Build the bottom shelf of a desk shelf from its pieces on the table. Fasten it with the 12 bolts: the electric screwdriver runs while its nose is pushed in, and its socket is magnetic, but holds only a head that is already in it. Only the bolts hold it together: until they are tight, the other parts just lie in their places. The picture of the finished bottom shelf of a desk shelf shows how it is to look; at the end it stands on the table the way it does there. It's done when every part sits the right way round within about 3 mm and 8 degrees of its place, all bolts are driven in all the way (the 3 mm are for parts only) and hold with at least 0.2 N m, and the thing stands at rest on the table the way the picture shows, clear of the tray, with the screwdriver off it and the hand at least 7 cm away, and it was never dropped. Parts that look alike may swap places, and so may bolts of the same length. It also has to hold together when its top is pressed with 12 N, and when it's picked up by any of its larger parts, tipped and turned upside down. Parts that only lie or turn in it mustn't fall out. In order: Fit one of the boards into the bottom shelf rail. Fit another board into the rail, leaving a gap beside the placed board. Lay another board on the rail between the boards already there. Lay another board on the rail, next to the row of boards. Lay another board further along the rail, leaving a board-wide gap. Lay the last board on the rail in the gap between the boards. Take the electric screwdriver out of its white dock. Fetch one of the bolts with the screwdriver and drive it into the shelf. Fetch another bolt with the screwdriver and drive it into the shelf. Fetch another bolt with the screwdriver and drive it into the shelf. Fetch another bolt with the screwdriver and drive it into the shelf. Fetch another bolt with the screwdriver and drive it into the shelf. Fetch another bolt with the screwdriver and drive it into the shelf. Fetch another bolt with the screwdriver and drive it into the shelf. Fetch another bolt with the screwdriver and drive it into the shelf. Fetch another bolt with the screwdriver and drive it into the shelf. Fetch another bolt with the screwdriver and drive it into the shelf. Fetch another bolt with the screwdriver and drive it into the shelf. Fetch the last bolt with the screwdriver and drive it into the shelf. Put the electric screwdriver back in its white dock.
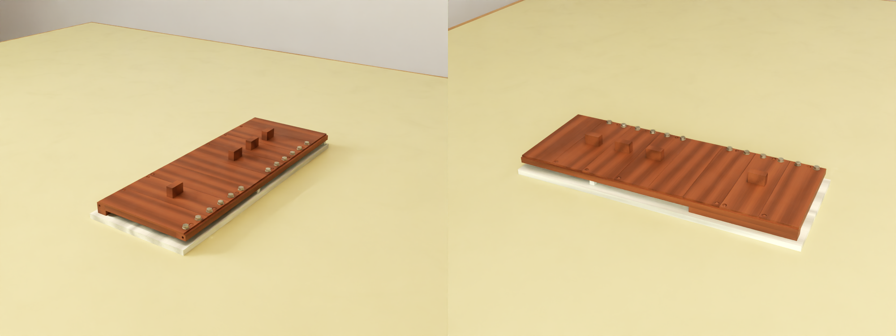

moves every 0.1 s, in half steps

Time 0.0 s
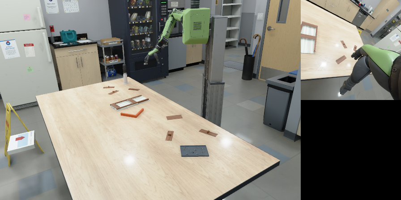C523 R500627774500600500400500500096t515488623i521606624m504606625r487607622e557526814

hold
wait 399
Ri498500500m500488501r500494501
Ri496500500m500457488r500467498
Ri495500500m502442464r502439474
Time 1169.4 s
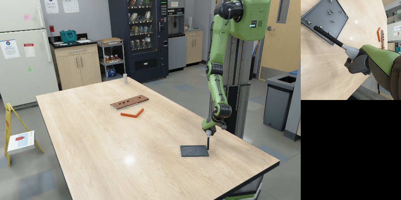C523 R584679544540582540410526536000t535563603i520537569m506536568r490533563e591594580

Rm500510489
Rr500511491
hold
hold
Rm499509489r499511491
hold
hold
hold
hold
hold
hold
hold
Rm500510489
hold
hold
Rr498511491
hold
hold
hold
Rr499511491
Rm501510489
hold
hold
hold
hold
hold
hold
Rm500510489
hold
Rr500511491
hold
hold
Rm499510489r499511491
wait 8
Rm500510489
hold
Rr498511491
hold
hold
Rm501510489
Rr499511491
hold
hold
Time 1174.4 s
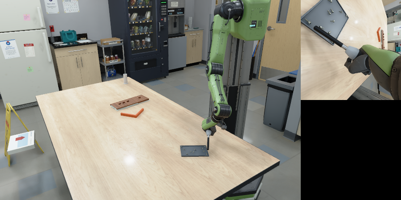C523 R584679544540582540410526536000t535563603i520537569m505536568r491533563e591594580

hold
hold
hold
Rm500510489
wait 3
Rr500511491
Rm499509489
hold
hold
Rr499511491
R497502500
R496506501497498500500
R493510501
R493512501
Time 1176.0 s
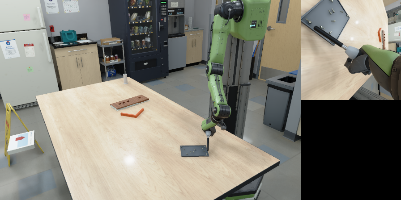C523 R583680544540582540410527535000t535563603i520537569m505536568r491533563e591594580

R493510498m500510489
R496506498
R498502497
R498502497
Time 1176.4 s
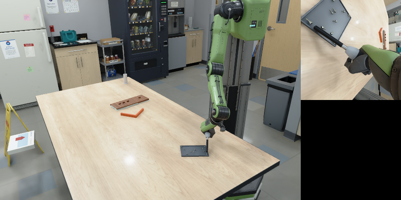C523 R583682544540582540410527535000t535563603i520537569m505536568r491533563e591593578

R499502496
Rr498511491
R500500497500500500500
Rm501510489
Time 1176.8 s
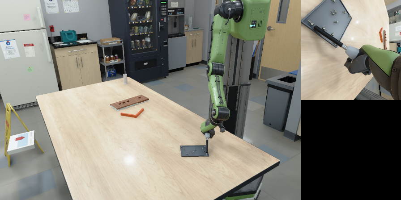C523 R582683543541583539410527535000t535563603i520537569m505536568r490533563e591593576

hold
hold
Rr499511491
hold
hold
Rm500510489
hold
hold
hold
Rm499510489
hold
hold
hold
hold
hold
Rr500511491
hold
hold
hold
hold
Rm500510489r499511491
hold
hold
hold
hold
hold
hold
Rr498511491
hold
Rm501510489
hold
hold
hold
hold
Rm500510489
hold
Rr499511491
hold
Rm499510489
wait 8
Rr500511491
Rm500510489
hold
Ri501507488
hold
hold
Rr499511491
hold
hold
hold
hold
Rr498511491
Ri501507489
Rm501510489
hold
hold
hold
hold
R496494501m500510489
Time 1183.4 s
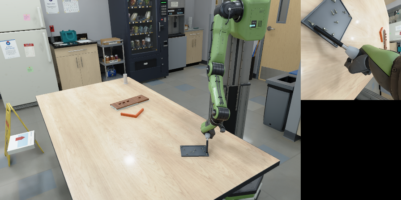C523 R583683543541583539411527536000t535563603i520537569m506536568r490533563e591593576

R493492501500496500500
R492490499
R493494498r499511492
R495496496500498500500
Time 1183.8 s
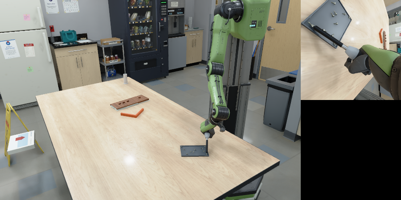C523 R582682543540582540410527534000t535563603i520537569m506536568r490533563e591593576

R498498497m499510489
R499498496
R499498496
hold
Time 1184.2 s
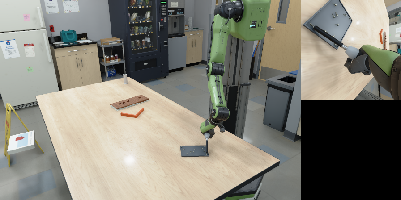C523 R581682542540582540410528534000t535563603i520537569m505536568r491533563e591592575

R498498497
R499498496r500511491
R499498496
R499498496
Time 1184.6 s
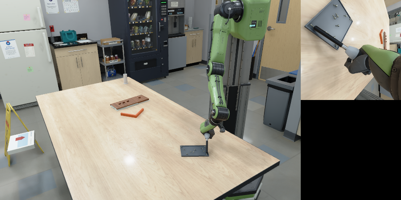C523 R581682541541582540410528534000t535563603i520537569m505536568r491533563e591592574

R499498496498500501500
R498498497m500510489r499511491
hold
R499500498
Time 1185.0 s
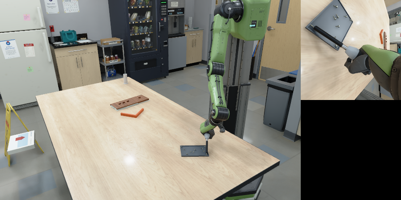C523 R581682541540582540410528534000t535563603i520537569m505536568r491533563e591592574

R499502498
R499502498500500500500m501510489
R500502497
R500502497
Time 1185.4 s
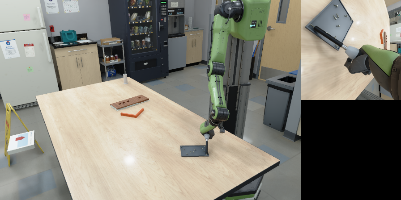C523 R581683541541582540410528534000t535563603i520537569m506536568r491533563e591592573

hold
hold
R499498496
hold
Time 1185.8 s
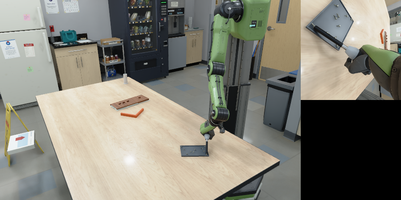C523 R581683540541582539410528534000t535563603i520537569m506536568r491533563e591591573

R499496496m500510489
Rr498511491
R496496495
R496494495
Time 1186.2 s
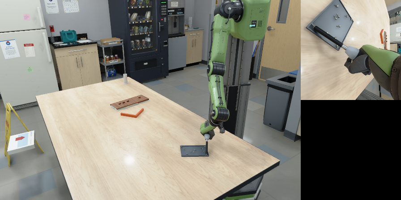C523 R581683540541582539410528534000t535563603i520537569m506536568r490533562e591591572

Rm499510489
R499494496
R499494496r499511491
hold
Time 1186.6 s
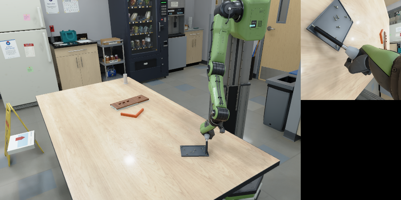C523 R581682540541582540410528535000t535563603i520537569m505536568r490533562e591591572

R498494497
hold
Rm500510489
hold
R499496498
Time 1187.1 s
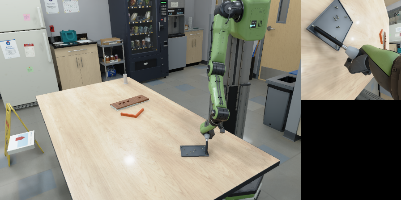C523 R581682540541582540410528535000t535563603i520537569m505536568r490532562e591591572

Rm501510489
R498498501
R500496503
R499494506
